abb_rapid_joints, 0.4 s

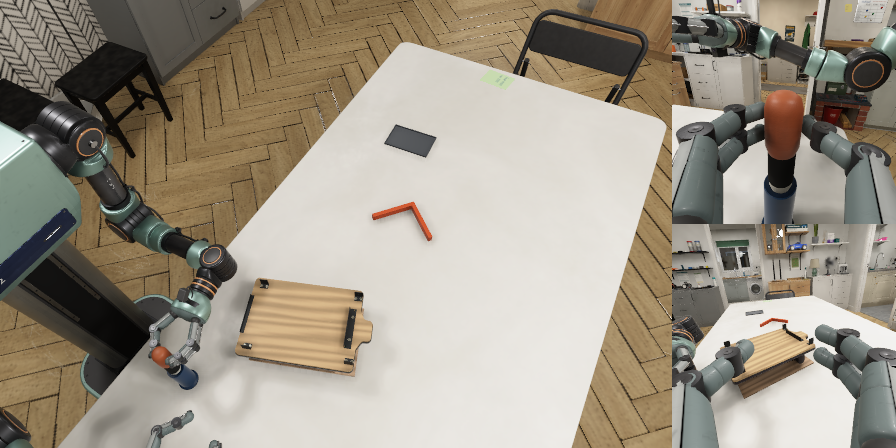R joints 30 10 77 94 -82 18, 608 -78 255, 19 98 -3, 98 -19 -1, 55, tips 0 -37 145, 12 36 147, -12 36 146. L joints -8 -2 110 86 -82 12, 411 -2 174, 16 -99 -1, -99 -16 0, 27, tips 0 22 145, 12 -22 146, -12 -22 146. Torso joints 671. Base. Camera 914 -39 1088, -32 45 -83, 86 51 -5
T_ROB_R: MoveAbsJ [29.6,9.5,77.2,94.5,-82.1,18.1], vmax, fine, tool0;
T_ROB_R: g_MoveTo 55.2;
T_ROB_R: Set_thumb [0.0,-36.5,145.3];
T_ROB_R: Set_index [11.5,36.0,146.9];
T_ROB_R: Set_middle [-11.5,35.5,146.4];
T_ROB_L: MoveAbsJ [-7.7,-2.0,109.9,86.0,-81.7,12.3], vmax, fine, tool0;
T_ROB_L: g_MoveTo 27.2;
T_ROB_L: Set_thumb [0.0,21.9,144.9];
T_ROB_L: Set_index [11.5,-22.4,145.9];
T_ROB_L: Set_middle [-11.5,-22.4,145.9];
Set_torso [671.2];
Set_base [0.0,0.0,0.0];

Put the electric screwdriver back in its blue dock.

T_ROB_R: g_MoveTo 55.8;
T_ROB_R: Set_thumb [0.0,-36.8,145.4];
T_ROB_R: Set_index [11.5,36.4,147.0];
T_ROB_R: Set_middle [-11.5,35.9,146.4];
T_ROB_L: MoveAbsJ [-7.7,-2.0,110.0,85.9,-81.6,12.3], vmax, fine, tool0;
T_ROB_L: g_MoveTo 35.7;
T_ROB_L: Set_thumb [0.0,27.2,145.4];
T_ROB_L: Set_index [11.5,-27.3,146.4];
T_ROB_L: Set_middle [-11.5,-27.4,146.4];
Set_base [0.1,0.3,0.0];
